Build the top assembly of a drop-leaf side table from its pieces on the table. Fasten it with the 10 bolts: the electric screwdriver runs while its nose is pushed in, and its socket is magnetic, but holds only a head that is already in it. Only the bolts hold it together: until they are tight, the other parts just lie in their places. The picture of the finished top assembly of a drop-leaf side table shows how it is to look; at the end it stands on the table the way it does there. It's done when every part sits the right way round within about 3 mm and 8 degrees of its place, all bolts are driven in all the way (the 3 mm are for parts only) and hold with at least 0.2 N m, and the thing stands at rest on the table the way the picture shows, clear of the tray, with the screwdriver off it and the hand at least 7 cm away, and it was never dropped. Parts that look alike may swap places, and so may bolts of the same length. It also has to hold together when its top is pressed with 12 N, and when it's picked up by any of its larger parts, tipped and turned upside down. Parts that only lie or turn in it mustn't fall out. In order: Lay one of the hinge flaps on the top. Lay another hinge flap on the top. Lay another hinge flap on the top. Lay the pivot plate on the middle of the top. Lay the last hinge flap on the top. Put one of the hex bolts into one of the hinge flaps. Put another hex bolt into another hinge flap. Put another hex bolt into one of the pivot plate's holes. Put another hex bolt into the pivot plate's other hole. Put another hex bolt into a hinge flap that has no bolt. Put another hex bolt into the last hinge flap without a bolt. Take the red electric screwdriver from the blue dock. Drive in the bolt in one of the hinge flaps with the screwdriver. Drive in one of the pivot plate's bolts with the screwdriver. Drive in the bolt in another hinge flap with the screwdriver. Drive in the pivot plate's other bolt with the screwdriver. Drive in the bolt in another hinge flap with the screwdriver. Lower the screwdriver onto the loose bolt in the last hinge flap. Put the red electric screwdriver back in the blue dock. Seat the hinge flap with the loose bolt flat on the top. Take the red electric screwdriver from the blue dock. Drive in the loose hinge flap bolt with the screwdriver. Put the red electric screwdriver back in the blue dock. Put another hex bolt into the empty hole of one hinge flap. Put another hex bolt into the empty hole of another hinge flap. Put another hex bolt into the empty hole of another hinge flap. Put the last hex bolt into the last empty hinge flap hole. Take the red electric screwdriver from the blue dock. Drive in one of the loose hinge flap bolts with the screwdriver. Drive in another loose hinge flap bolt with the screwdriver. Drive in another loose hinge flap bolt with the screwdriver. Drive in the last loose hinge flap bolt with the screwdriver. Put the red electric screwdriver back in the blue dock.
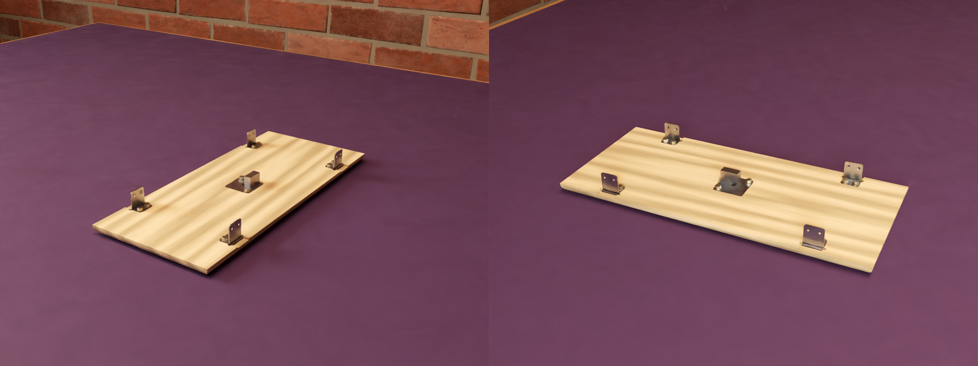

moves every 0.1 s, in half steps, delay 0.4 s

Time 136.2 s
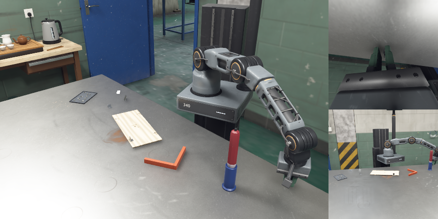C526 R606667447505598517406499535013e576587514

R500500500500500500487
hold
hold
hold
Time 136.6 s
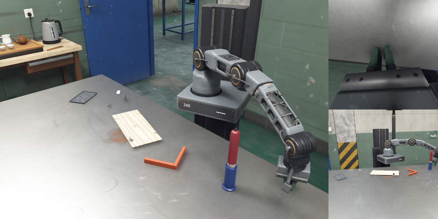C526 R606670447505598517406499535013e576592514

hold
hold
hold
hold
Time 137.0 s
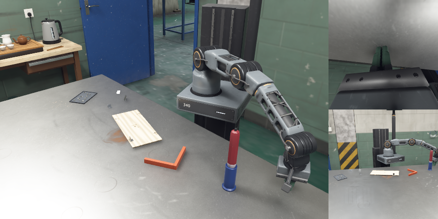C526 R606670447505598517406499535000e576592514

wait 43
R499496502
R500486503
R503472505496500502500
R508454512493500502500
R512440517493500502500
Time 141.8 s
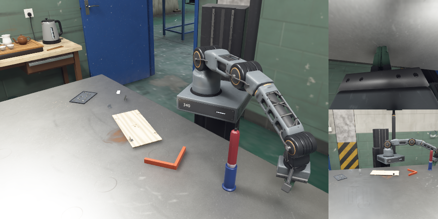C526 R606670447505598517406499535000e576591514

R513428519492500504500
R508424519489502504500
R491426526485506506500
R469438534481510508500
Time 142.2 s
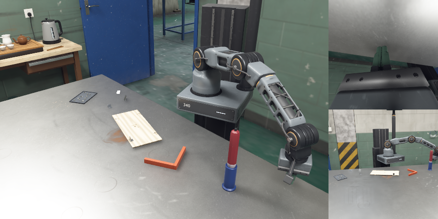C526 R607663448504599514406499535000e576584515

R450456539478516511500
R432476542476520514500
R418492543474522515500
R408498546473524517500
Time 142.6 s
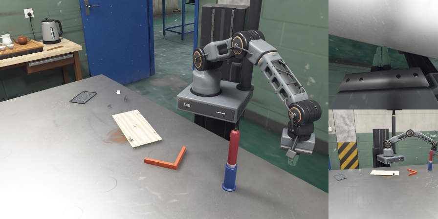C526 R606646454500600501408500539000e576559525

R405500546475524518500
R404500548476524519500
R407502547475526521500
R409502547477526522500
